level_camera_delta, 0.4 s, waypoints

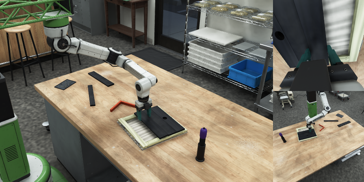R 41 1032 1507, 5 100 3, -86 6 -50, 59. Base. Camera 1077, 0 49 87, 100 1 0

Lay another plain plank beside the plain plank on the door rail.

R500500500500500500515
